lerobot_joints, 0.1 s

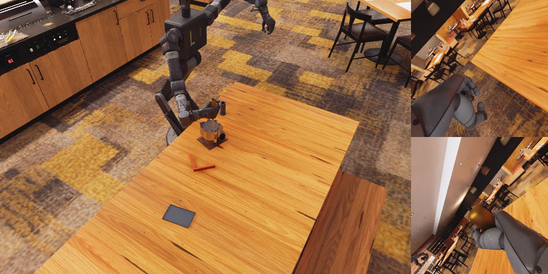R joints 40 30 37 44 92 -99 1, 512 -422 314, -1 100 8, 100 0 8, 0, tips 35 64 102, 20 38 68, 5 37 67, -10 33 62, -22 32 59. L joints -8 108 13 108 108 -52 1, 428 395 398, 0 0 -100, -94 34 0, 7, tips 18 -31 106, 18 -63 108, 6 -44 74, -10 -40 66, -21 -39 60. Torso joints 373. Base. Camera 1278 -1679 1383, -42 61 -67, 83 55 -2
{"right_j1.pos": 39.5, "right_j2.pos": 29.9, "right_j3.pos": 37.1, "right_j4.pos": 43.6, "right_j5.pos": 92.1, "right_j6.pos": -99.5, "right_j7.pos": 1.4, "right_grip.pos": 0, "right_thumb_x.pos": 34.6, "right_thumb_y.pos": 63.9, "right_thumb_z.pos": 102.3, "right_index_x.pos": 20.0, "right_index_y.pos": 37.7, "right_index_z.pos": 68.1, "right_middle_x.pos": 5.2, "right_middle_y.pos": 36.7, "right_middle_z.pos": 67.4, "right_ring_x.pos": -9.7, "right_ring_y.pos": 33.0, "right_ring_z.pos": 62.5, "right_little_x.pos": -22.1, "right_little_y.pos": 32.0, "right_little_z.pos": 59.3, "left_j1.pos": -7.8, "left_j2.pos": 107.8, "left_j3.pos": 12.8, "left_j4.pos": 107.6, "left_j5.pos": 107.5, "left_j6.pos": -51.8, "left_j7.pos": 0.8, "left_grip.pos": 7, "left_thumb_x.pos": 17.7, "left_thumb_y.pos": -31.2, "left_thumb_z.pos": 106.2, "left_index_x.pos": 17.8, "left_index_y.pos": -62.8, "left_index_z.pos": 107.6, "left_middle_x.pos": 6.2, "left_middle_y.pos": -43.6, "left_middle_z.pos": 73.9, "left_ring_x.pos": -9.8, "left_ring_y.pos": -40.1, "left_ring_z.pos": 65.8, "left_little_x.pos": -20.9, "left_little_y.pos": -39.1, "left_little_z.pos": 59.5, "t1.pos": 372.8, "forward.pos": 0.0, "left.pos": 0.0, "turn_left.pos": 0.0}

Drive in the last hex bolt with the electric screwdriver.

{"right_j1.pos": 32.2, "right_j2.pos": 25.2, "right_j3.pos": 39.9, "right_j4.pos": 58.5, "right_j5.pos": 93.8, "right_j6.pos": -98.9, "right_j7.pos": 8.3, "right_grip.pos": 0, "right_thumb_x.pos": 33.9, "right_thumb_y.pos": 65.5, "right_thumb_z.pos": 101.3, "right_index_x.pos": 21.0, "right_index_y.pos": 44.5, "right_index_z.pos": 58.0, "right_middle_x.pos": 4.6, "right_middle_y.pos": 44.9, "right_middle_z.pos": 56.6, "right_ring_x.pos": -11.0, "right_ring_y.pos": 43.8, "right_ring_z.pos": 54.3, "right_little_x.pos": -22.7, "right_little_y.pos": 41.0, "right_little_z.pos": 47.4, "left_j1.pos": -7.7, "left_j2.pos": 107.6, "left_j3.pos": 12.7, "left_j4.pos": 107.7, "left_j5.pos": 107.4, "left_j6.pos": -51.9, "left_j7.pos": 0.8, "left_grip.pos": 7, "left_thumb_x.pos": 17.7, "left_thumb_y.pos": -31.0, "left_thumb_z.pos": 105.7, "left_index_x.pos": 18.0, "left_index_y.pos": -61.9, "left_index_z.pos": 107.5, "left_middle_x.pos": 6.0, "left_middle_y.pos": -43.9, "left_middle_z.pos": 74.4, "left_ring_x.pos": -9.8, "left_ring_y.pos": -40.2, "left_ring_z.pos": 65.8, "left_little_x.pos": -20.7, "left_little_y.pos": -39.1, "left_little_z.pos": 59.2, "t1.pos": 372.8, "forward.pos": 0.0, "left.pos": 0.2, "turn_left.pos": 0.0}
